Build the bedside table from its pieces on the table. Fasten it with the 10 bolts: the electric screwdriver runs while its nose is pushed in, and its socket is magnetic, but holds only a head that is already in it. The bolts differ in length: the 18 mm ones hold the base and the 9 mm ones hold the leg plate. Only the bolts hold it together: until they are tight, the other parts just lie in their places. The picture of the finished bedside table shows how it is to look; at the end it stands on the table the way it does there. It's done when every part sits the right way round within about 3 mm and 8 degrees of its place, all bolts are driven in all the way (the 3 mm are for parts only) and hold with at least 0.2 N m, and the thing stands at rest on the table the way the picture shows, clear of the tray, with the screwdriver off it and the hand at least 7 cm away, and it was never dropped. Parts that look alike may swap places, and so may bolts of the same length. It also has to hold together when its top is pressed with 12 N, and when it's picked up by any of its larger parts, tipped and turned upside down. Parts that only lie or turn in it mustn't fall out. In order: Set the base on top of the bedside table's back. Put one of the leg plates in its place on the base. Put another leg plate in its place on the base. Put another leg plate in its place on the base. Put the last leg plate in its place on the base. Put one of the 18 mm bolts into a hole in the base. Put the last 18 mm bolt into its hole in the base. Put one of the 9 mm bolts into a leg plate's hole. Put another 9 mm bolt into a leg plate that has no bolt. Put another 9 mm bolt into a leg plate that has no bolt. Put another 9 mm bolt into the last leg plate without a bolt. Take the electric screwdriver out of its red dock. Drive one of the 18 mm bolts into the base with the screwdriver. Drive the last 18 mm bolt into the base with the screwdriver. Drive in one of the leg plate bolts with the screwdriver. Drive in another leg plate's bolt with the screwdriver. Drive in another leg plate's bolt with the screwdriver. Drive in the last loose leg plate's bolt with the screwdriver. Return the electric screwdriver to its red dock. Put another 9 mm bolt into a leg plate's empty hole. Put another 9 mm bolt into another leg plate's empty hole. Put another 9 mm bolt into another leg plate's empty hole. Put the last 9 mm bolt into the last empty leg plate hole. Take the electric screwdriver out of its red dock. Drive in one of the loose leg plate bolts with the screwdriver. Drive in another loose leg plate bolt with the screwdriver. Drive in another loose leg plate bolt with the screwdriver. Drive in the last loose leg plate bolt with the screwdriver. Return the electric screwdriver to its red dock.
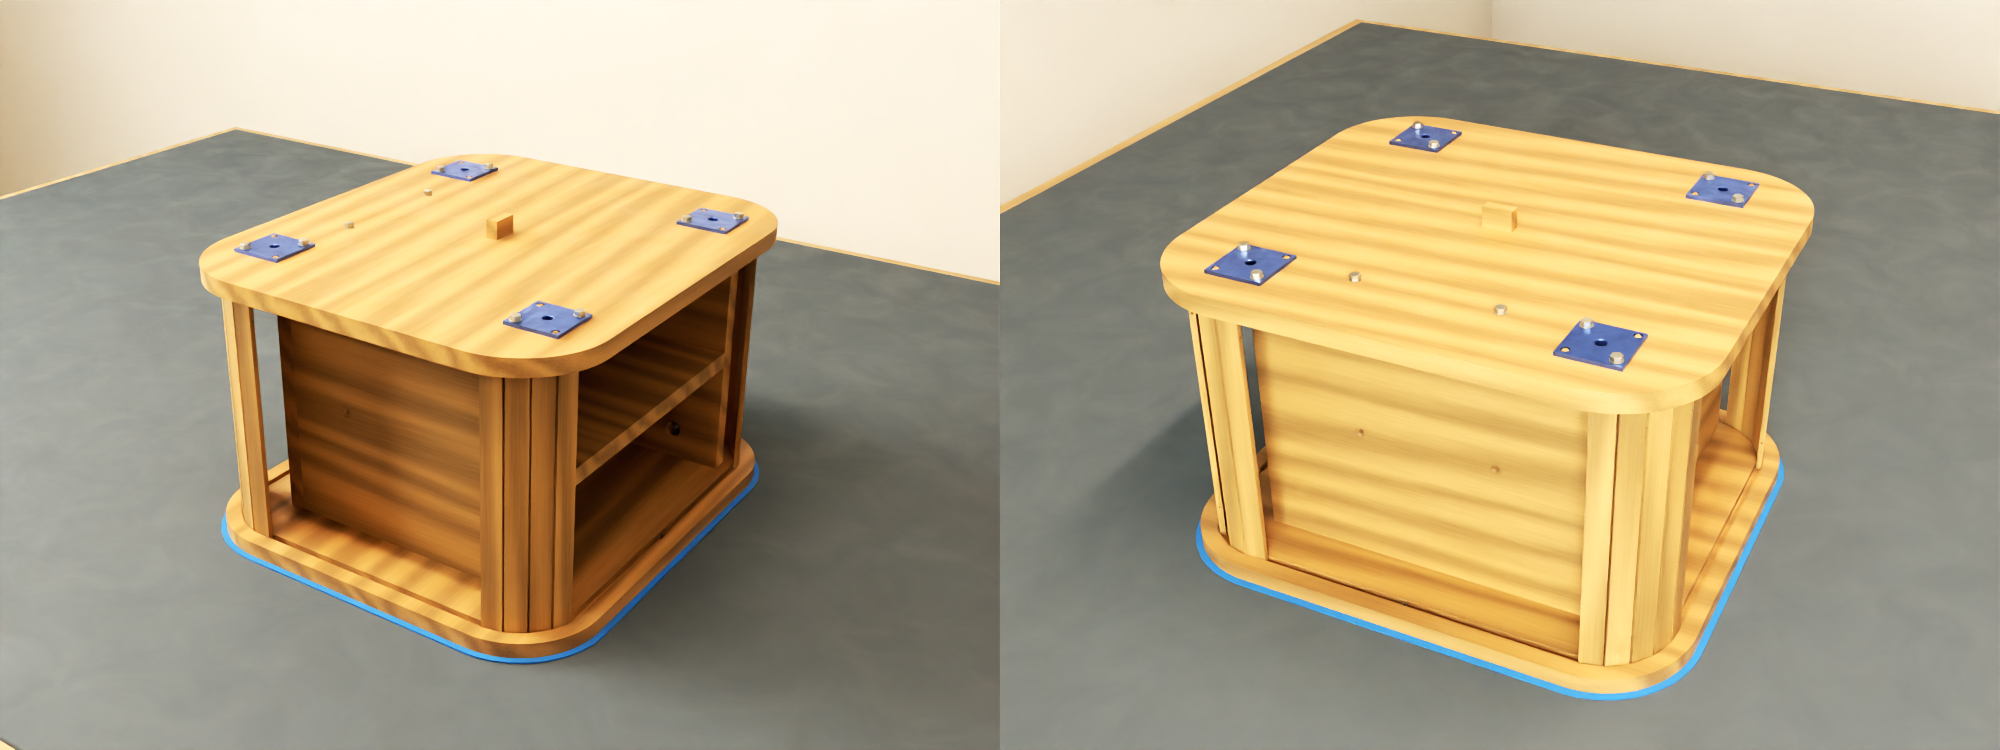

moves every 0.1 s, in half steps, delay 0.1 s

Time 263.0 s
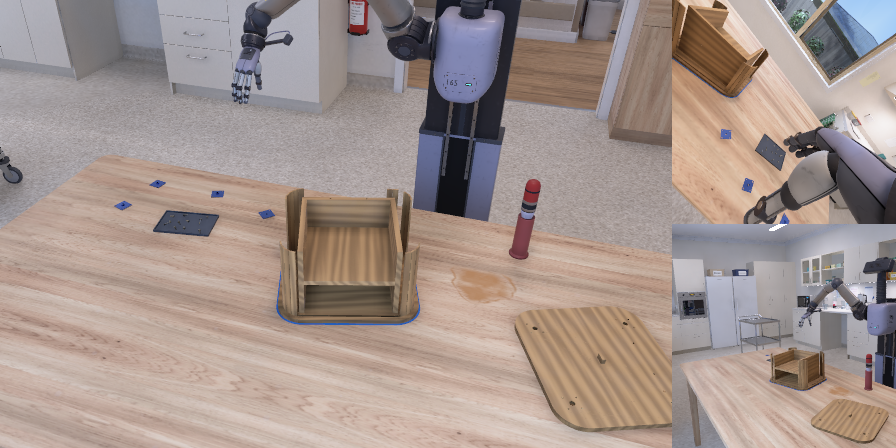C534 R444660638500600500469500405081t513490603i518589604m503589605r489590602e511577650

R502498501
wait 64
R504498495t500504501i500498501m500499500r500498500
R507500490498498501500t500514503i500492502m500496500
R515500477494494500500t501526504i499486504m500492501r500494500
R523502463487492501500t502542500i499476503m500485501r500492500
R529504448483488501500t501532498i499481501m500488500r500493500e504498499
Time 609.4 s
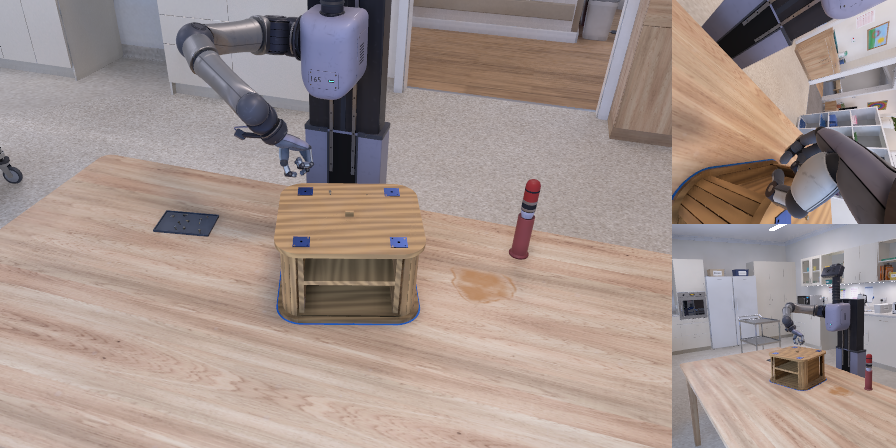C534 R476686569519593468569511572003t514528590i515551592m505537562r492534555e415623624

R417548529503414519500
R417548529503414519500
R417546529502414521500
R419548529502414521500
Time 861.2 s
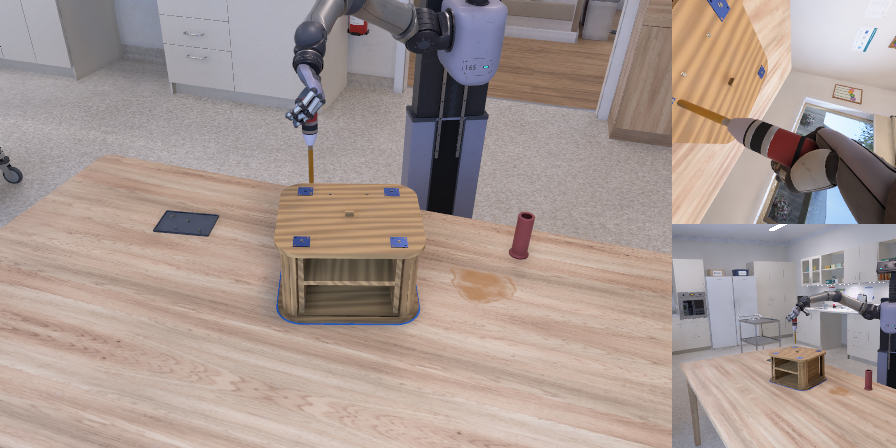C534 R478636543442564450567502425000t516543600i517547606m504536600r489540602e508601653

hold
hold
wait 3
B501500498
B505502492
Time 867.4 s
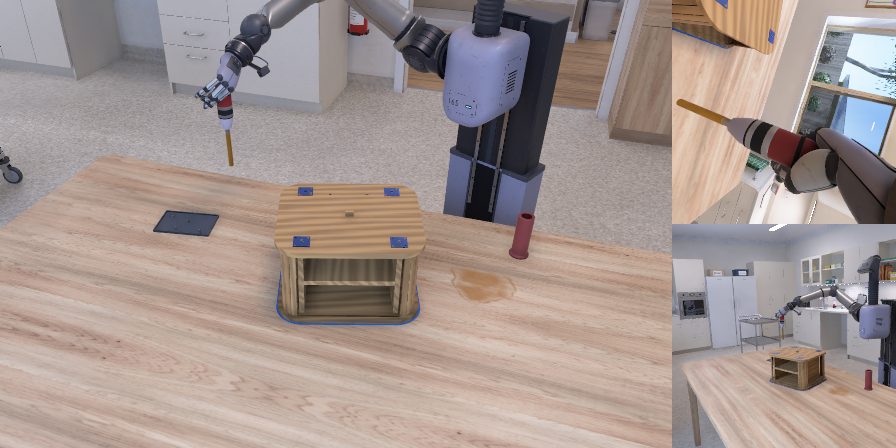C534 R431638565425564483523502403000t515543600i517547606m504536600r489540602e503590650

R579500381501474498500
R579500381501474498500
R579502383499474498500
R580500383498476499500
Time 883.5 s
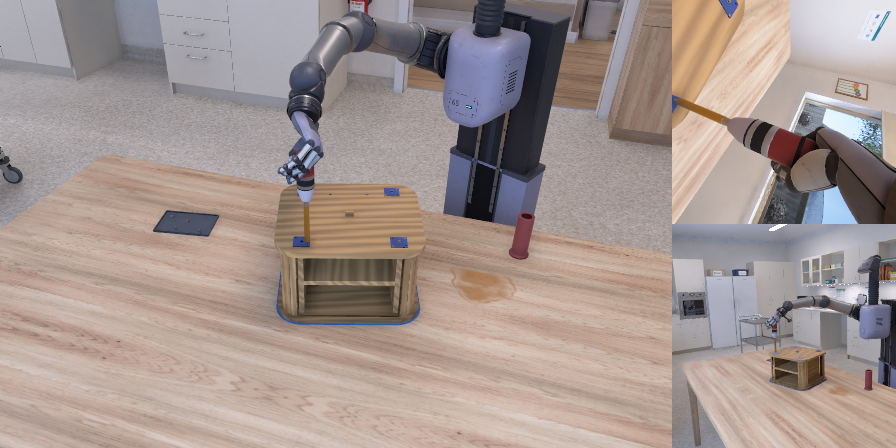C534 R478641493441562448567501425000t515543600i517547606m504536600r489540602e512608602

Rt508523484
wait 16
R502504494
R501504490
hold
R500506492
R501508496
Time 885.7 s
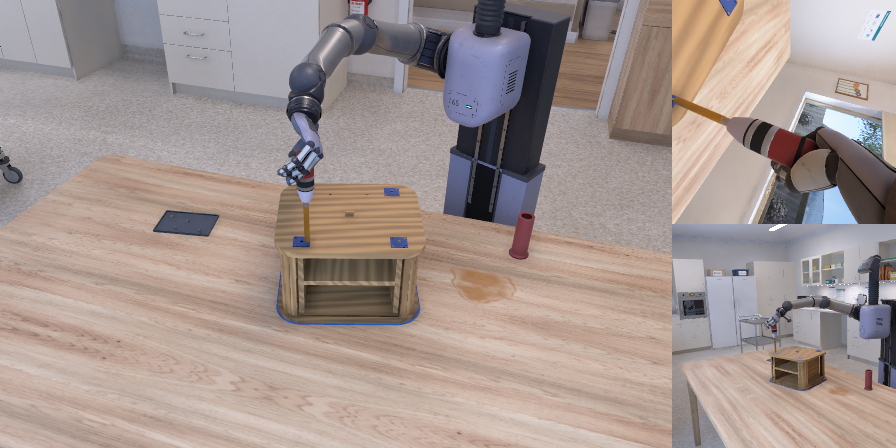C534 R478641492441563449567501425000t515543600i517547606m504536600r489540602e513609600

R501510496
R501512496
R501512496
hold
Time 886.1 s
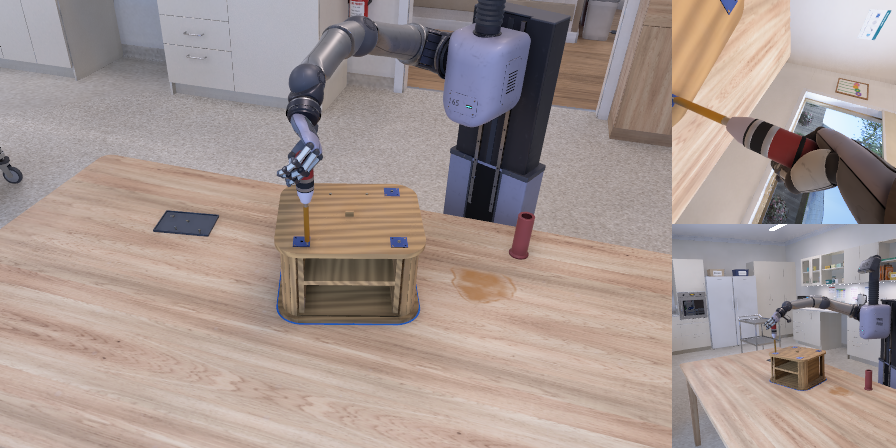C534 R478642492441563449567501425000t515543600i517547606m504536600r489540602e513610600

hold
hold
hold
hold
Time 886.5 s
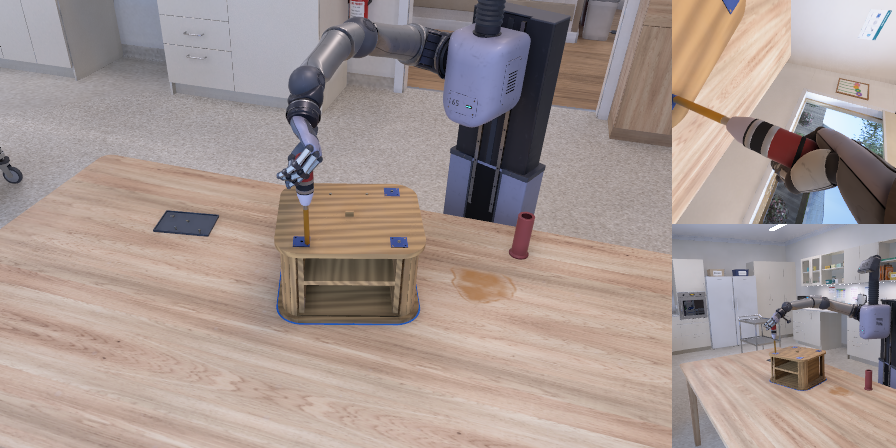C534 R478642492441563449567501425000t515543600i517547606m504536600r489540602e513610600

hold
hold
Rt508523485
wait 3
Rt508523484
hold
R502504501
R503506505
R504508507
R506508510
hold
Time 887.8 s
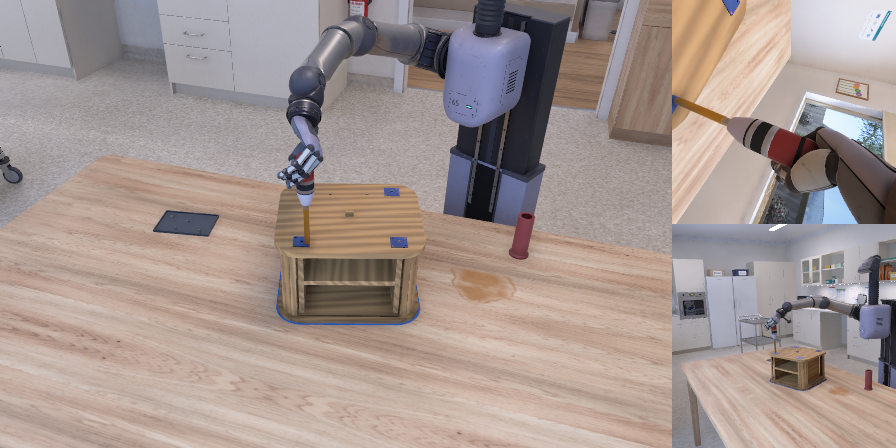C534 R478643493441562448567501425000t515543600i517547606m504536600r489540602e512609601

R505508505
hold
hold
hold
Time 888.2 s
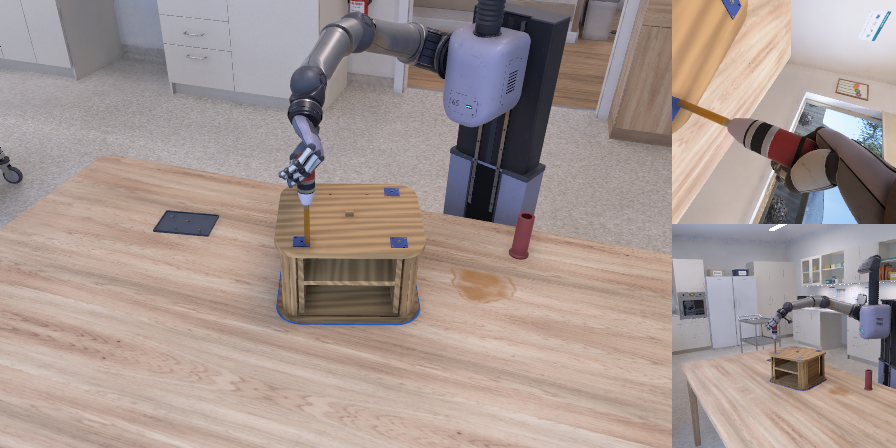C534 R478643493441562448567501425000t515543600i517547606m504536600r489540602e511608602

R501508498
hold
Rt508523485
R502508499
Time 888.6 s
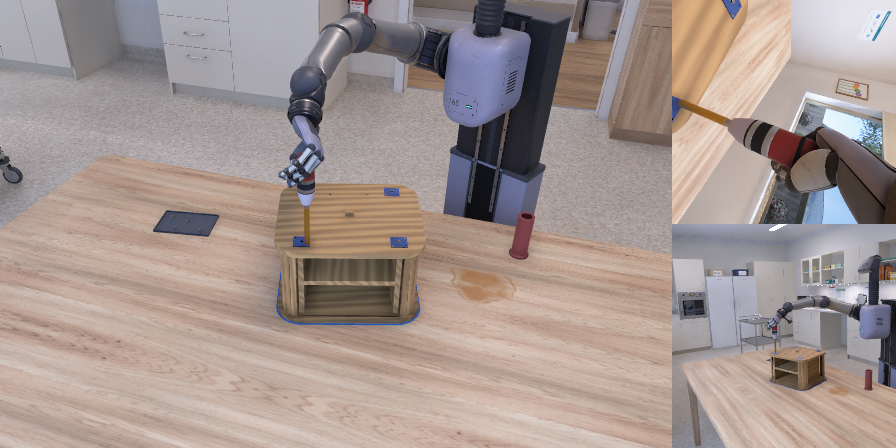C534 R478643493441562448567501425000t515543600i517547606m504536600r489540602e511609602

hold
R502510499
Rt508523484
R500508500
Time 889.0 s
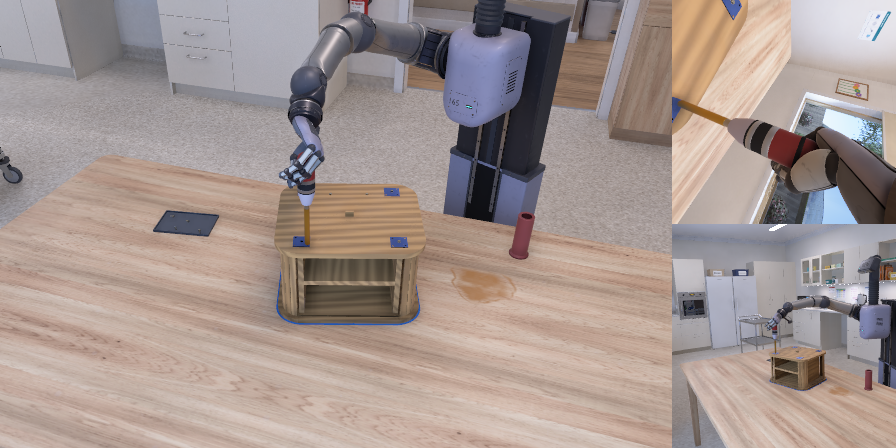C534 R478643493441562448567501425000t515543600i517547606m504536600r489540602e511609602

hold
R501508498
hold
R501510498
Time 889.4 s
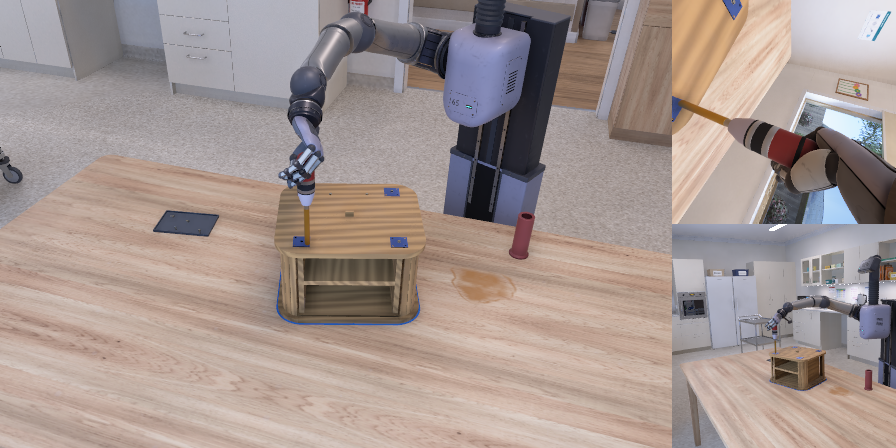C534 R478643493441562448567501425000t515543600i517547606m504536600r489540602e511609602

hold
hold
hold
hold
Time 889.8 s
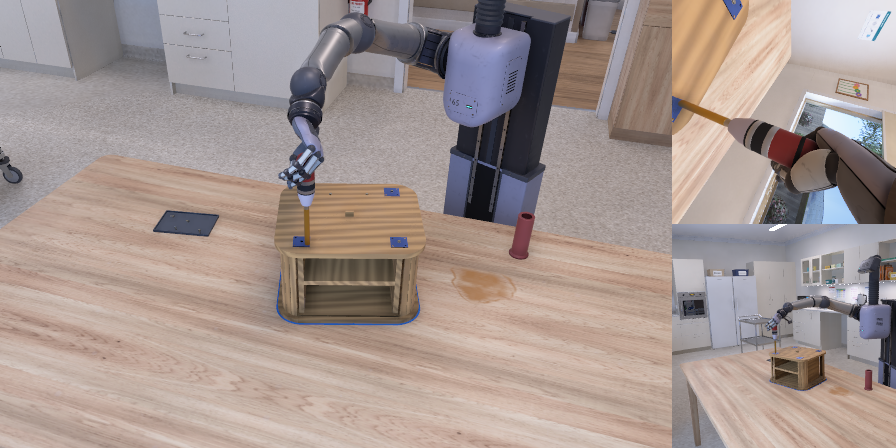C534 R478644494441563448567501425000t515543600i517547606m504536600r489540602e511609602

hold
R502508499
hold
Rt508523485
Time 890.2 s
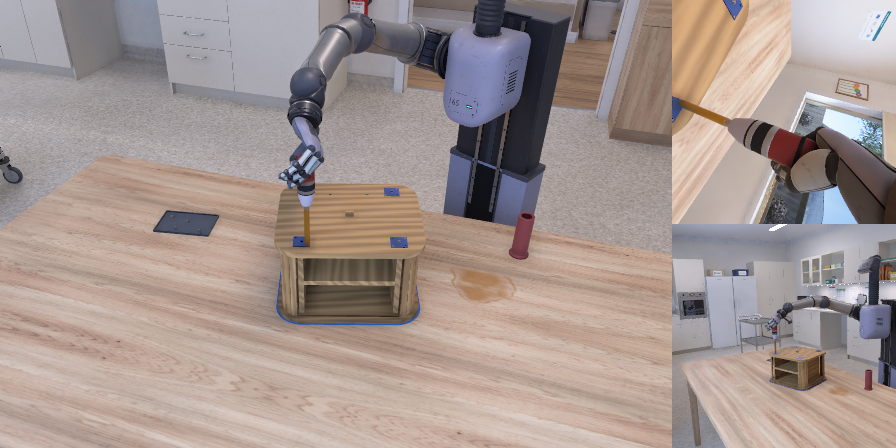C534 R478644493441563448567501425000t515543600i517547606m504536600r489540602e511609602

R501508498
hold
R501510498
Rt508523484
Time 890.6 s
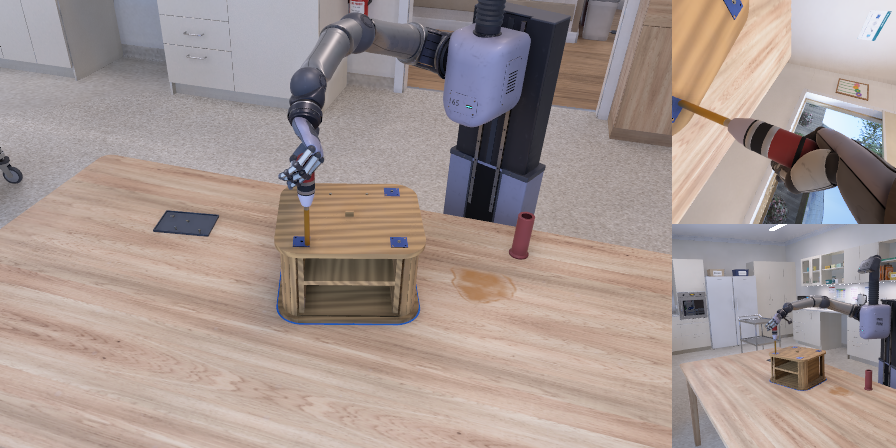C534 R478644493441563448567501425000t515543600i517547606m504536600r489540602e511609602

hold
hold
hold
hold
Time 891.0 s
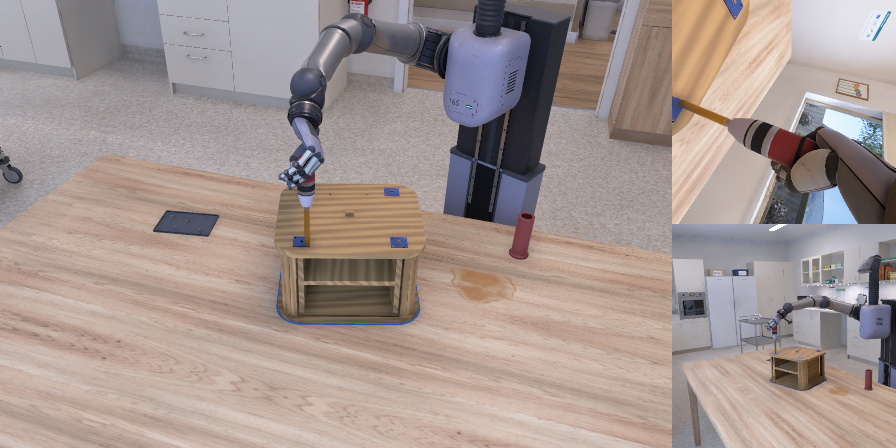C534 R478644493442563448567501426000t515543599i517547606m504536600r489540602e511609602

hold
hold
hold
hold
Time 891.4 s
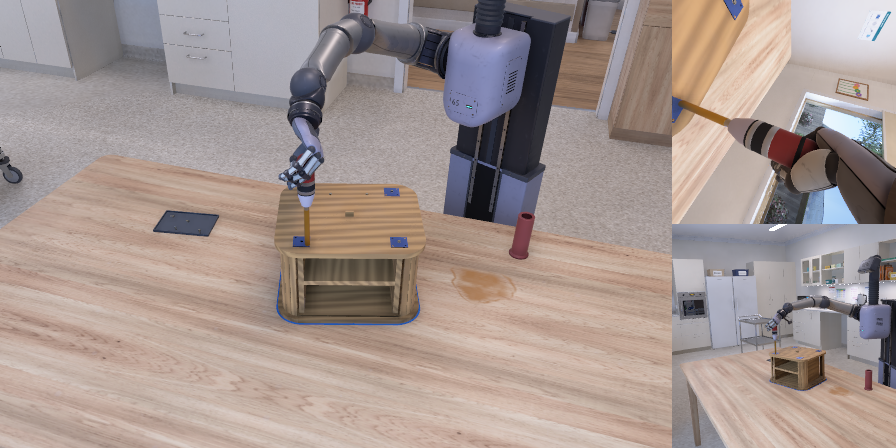C534 R478644493441563448567501425000t515543600i517547606m504536600r489540602e511609602

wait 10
R502504499
R502498499
R502486501
R502474501
R520470502500496500500t508523485
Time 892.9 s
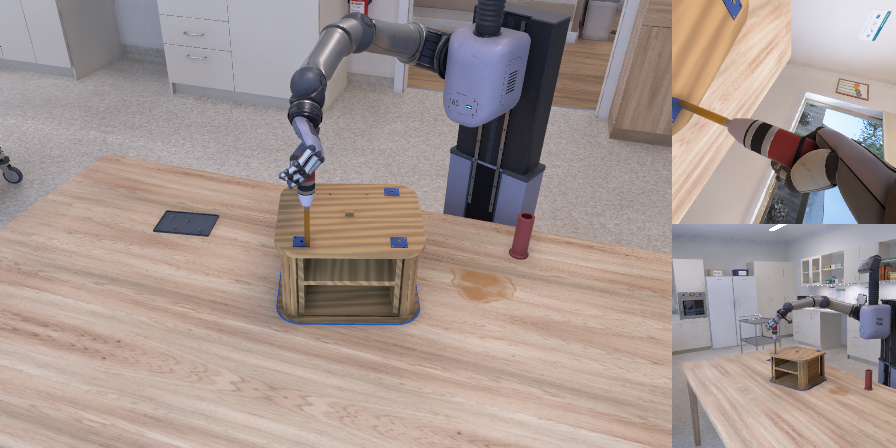C534 R478643493441563449567501426000t515543600i517547606m504536600r489540602e511608602

R551468502498490501500
R586476503498484499500
R612484502500478500500
R624492502500474500500e515458514
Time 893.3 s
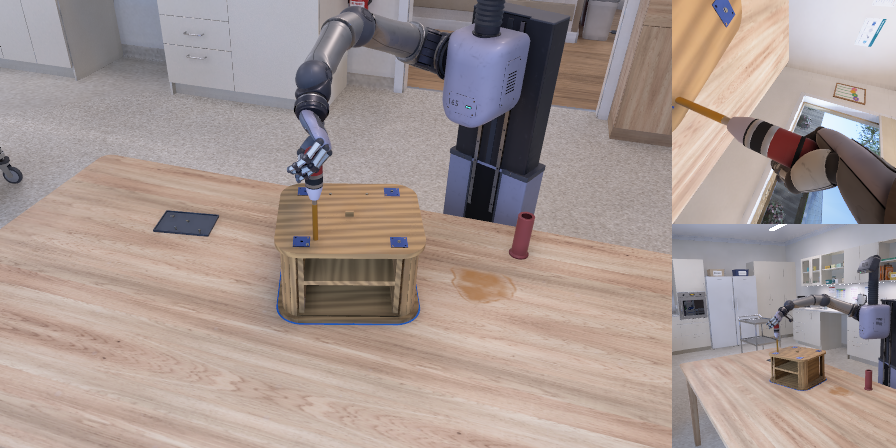C534 R488639493445562444572501430000t516543600i517547606m504536600r489540602e512603605

R631494501500474500500
R632496502500474500500
R632496502501474498500
R629498501502474499500
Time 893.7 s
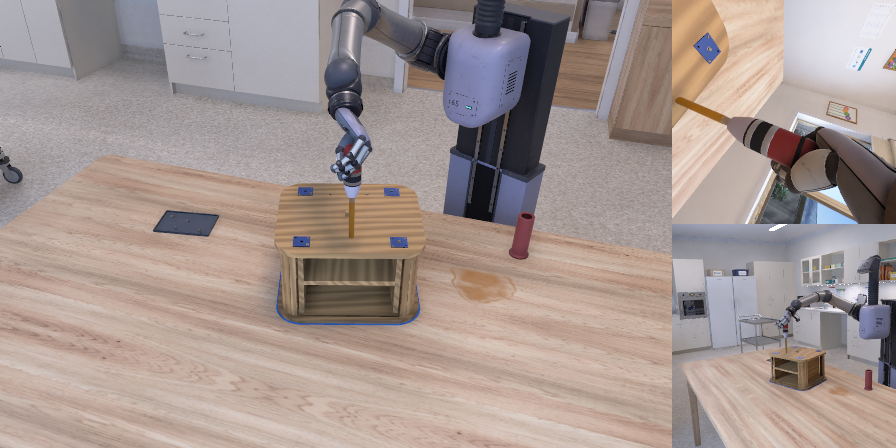C534 R506639493452562438580501440000t516543600i517547606m504536600r489540602e515597606

R619498498501474498500
R598502498502480501500
R569506499500486500500
R541506501500492500500
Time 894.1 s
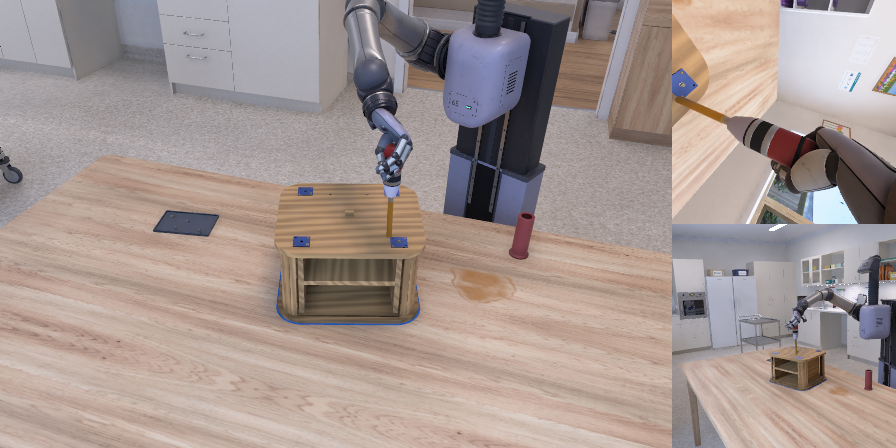C534 R524639493460562432587501450000t516543600i517547606m504536600r489540602e518595605

hold
hold
hold
hold
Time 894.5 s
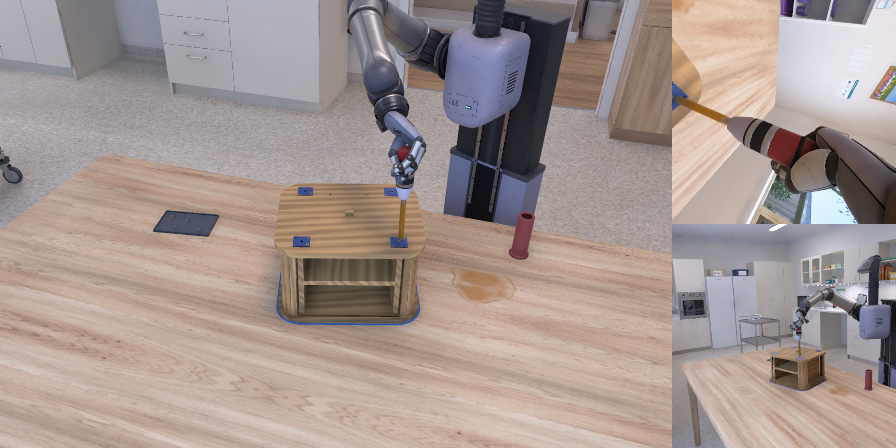C534 R527640493462562431588501452000t516543600i517547606m504536600r489540602e518595605

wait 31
R501500504
R500502506
R498504508t507523484
R497504510
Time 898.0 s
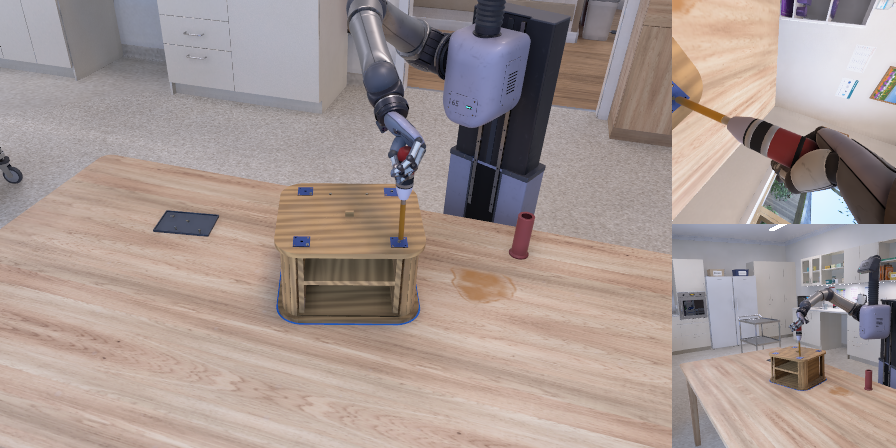C534 R527641493462562431588501452000t516543600i517547606m504536600r489540602e517595605

R498506508
R501508504
R503506503t507523485
R504504501
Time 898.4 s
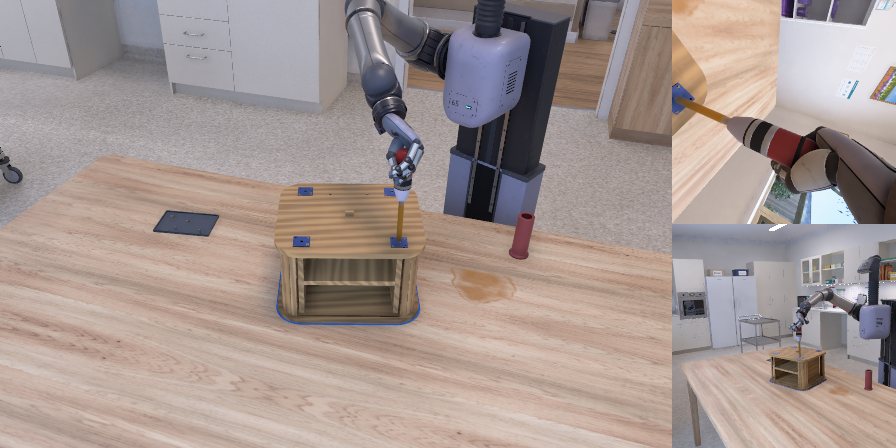C534 R527642494462562431588501452000t515543600i517547606m504536600r489540602e516596606

R503502503
R503504503
R501506502
R502508501
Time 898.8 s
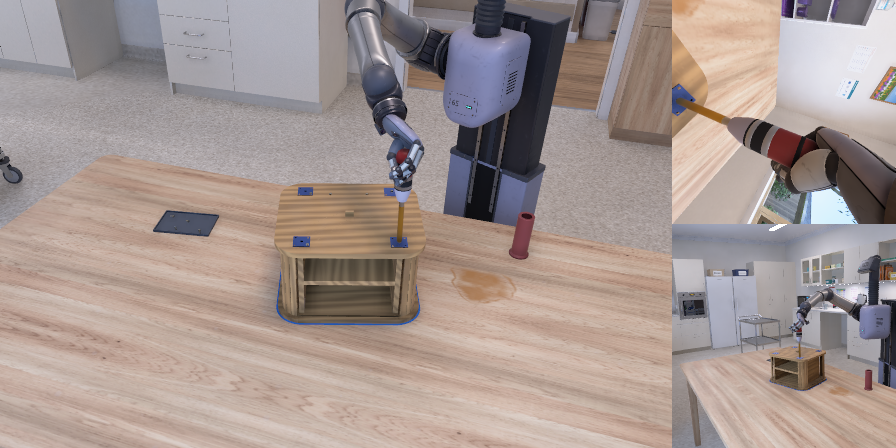C534 R527642494462562431588501452000t515543600i517547606m504536600r489540602e516596606

hold
R502510499
R502510499
R502512499
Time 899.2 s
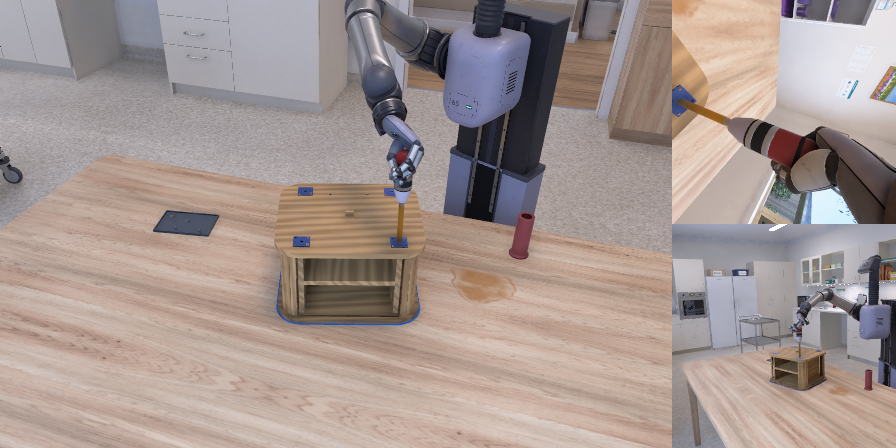C534 R527643494462562431588501452000t515543600i517546606m504536600r489540602e516596606

R501514498
R502514501
R502512501t508523484
hold
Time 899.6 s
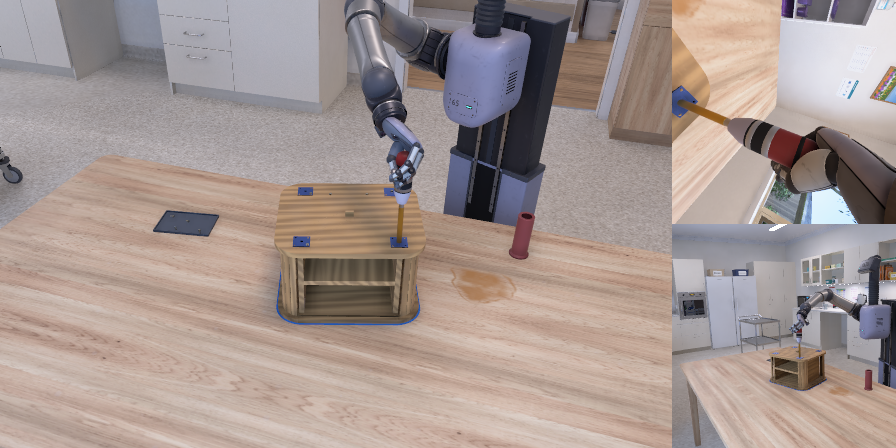C534 R527644494462562431588501452000t515543600i517546606m504536600r489540602e516597605

hold
hold
hold
R501508498
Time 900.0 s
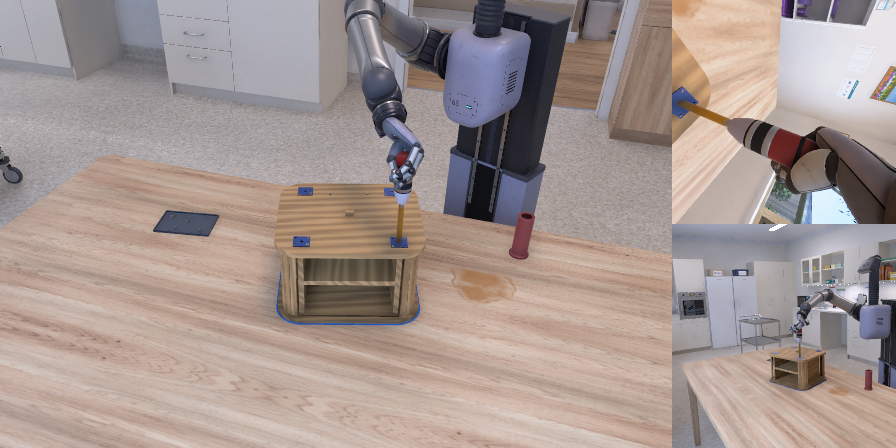C534 R527644494462562431588501452000t515544599i517547606m504536600r489540602e516597605

R501506498
R501502498
R501494498
R501488498
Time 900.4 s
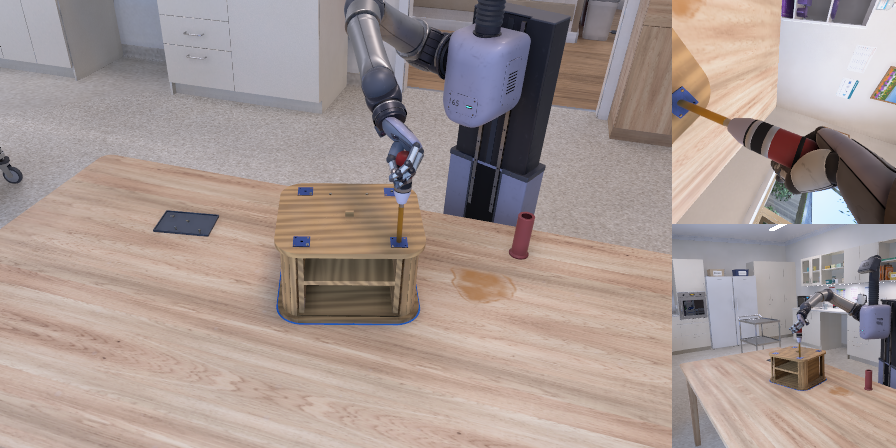C534 R527644494462562432588501452000t515544599i517547606m504536600r489540602e516596605

R502484499
R505480497
R507476496
R510476494
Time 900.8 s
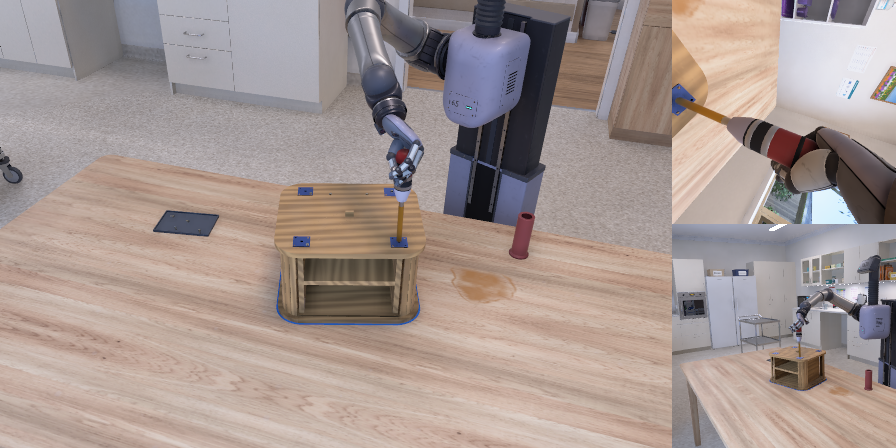C534 R527641493462562431588501452000t515543600i517547606m504536600r489540602e517595606

R515482490
R518490486
R518494486
R515498490
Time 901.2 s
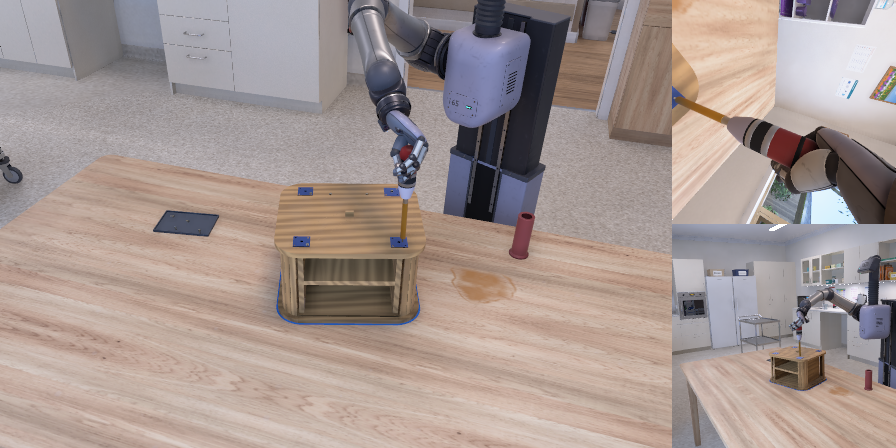C534 R529640491462562431588501452000t515543600i517547606m504536600r489540602e519595604

hold
hold
hold
hold
hold
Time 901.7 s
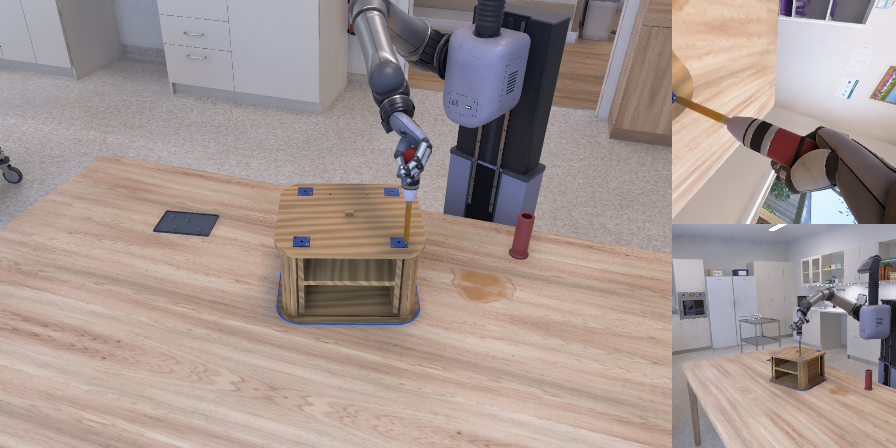C534 R530640491462562431588501452000t516543600i517547606m504536600r489540602e520595603

hold
hold
hold
hold
Rt508523485
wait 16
Rt507523484
hold
hold
hold
hold
Rt507523485
hold
hold
hold
hold
hold
R503500503
R503500503499500502500
R504502501
hold
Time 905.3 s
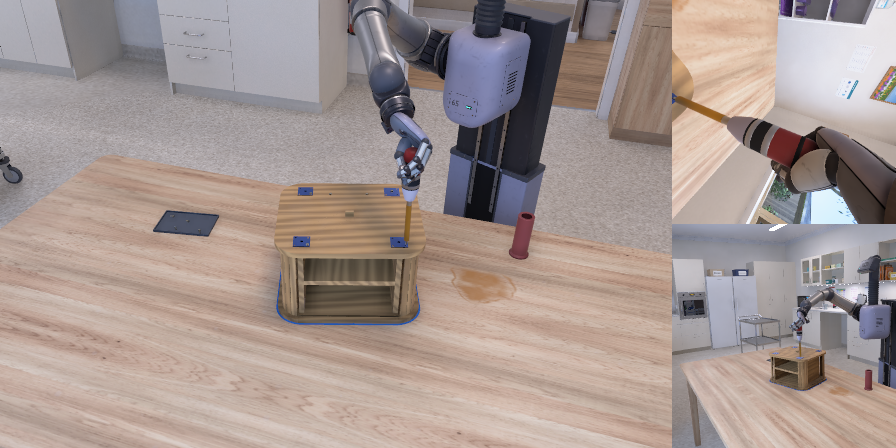C534 R530640491462561431588501452000t515543600i517547606m504536600r489540602e520595603

R504502501
R502502501
R501504502
R501504502
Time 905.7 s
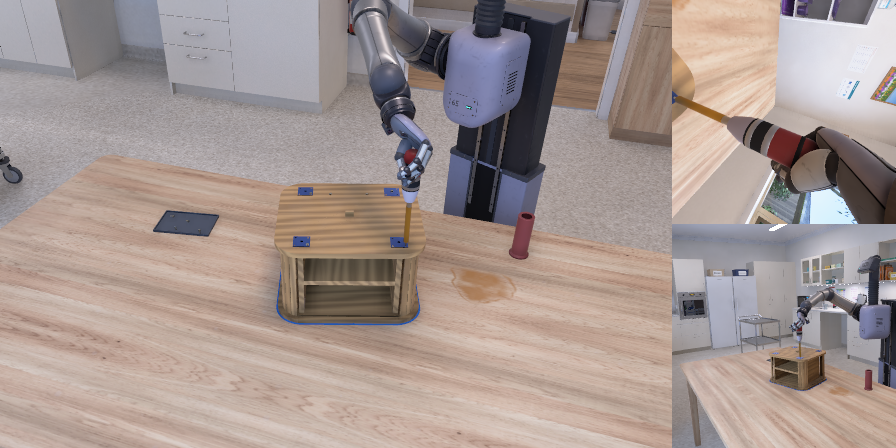C534 R530641491462561431588502452000t515543600i517547606m504536600r489540602e520595603

hold
hold
hold
hold
hold
R502504501
Rt508523484
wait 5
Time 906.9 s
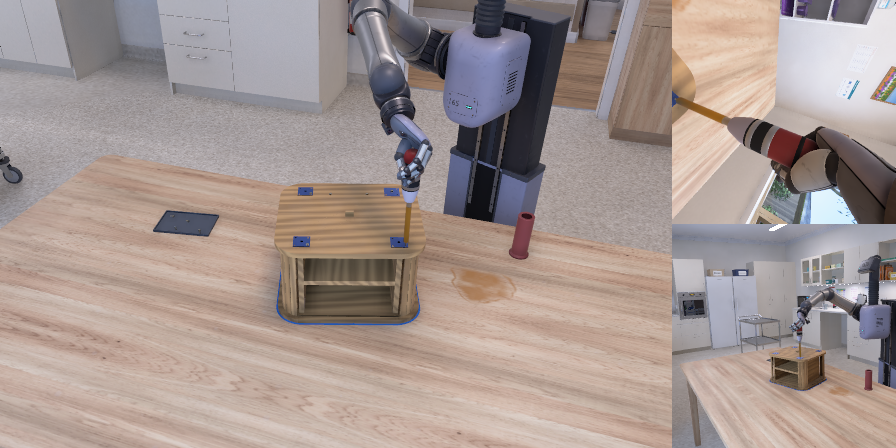C534 R530641491462562431588501452000t515543600i517547606m504536600r489540602e519596603

Rt508523485
hold
hold
hold
Rt508523484
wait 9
R501504498
R500504492
R499504487t508523485
hold
R500506492
R501508496
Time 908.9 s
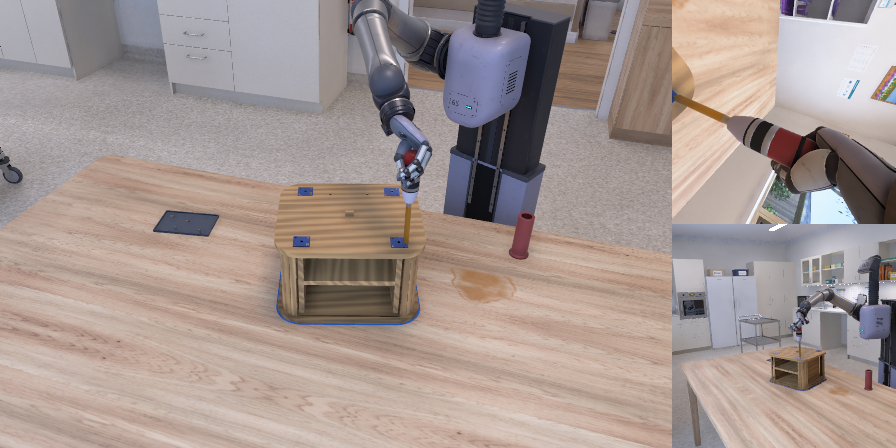C534 R530641489462562431588501452000t515543600i517547606m504536600r489540602e520597602

R501510498
R501512498
R501512498t508523484
hold
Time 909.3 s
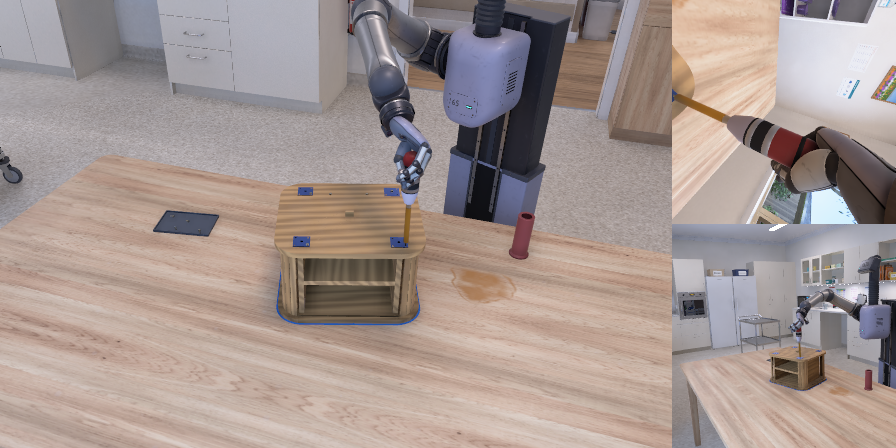C534 R529642489462562431588501452000t515543600i517547606m504536600r489540602e520597601

hold
hold
hold
hold
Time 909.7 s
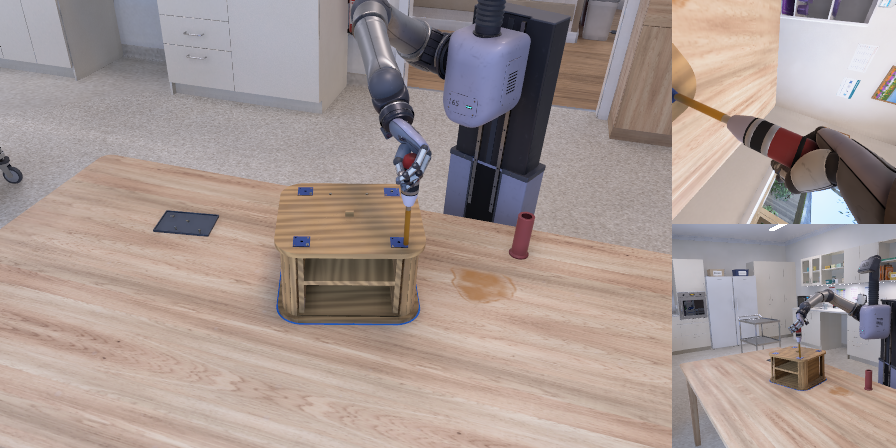C534 R529642489462562431588501452000t515544600i517547606m504536600r489540602e520598601

hold
Rt508523485
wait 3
Rt508523484
hold
hold
R502504501
R503506505
R504508507
R506508510
R504506509
R502508507
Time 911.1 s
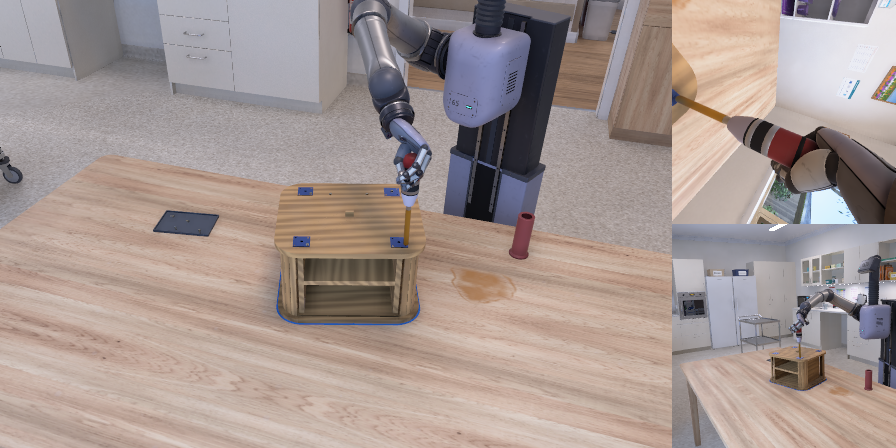C534 R530643490462562431588501452000t515544600i517547606m504536600r489540602e519597602

hold
hold
R502508501t508523485
hold
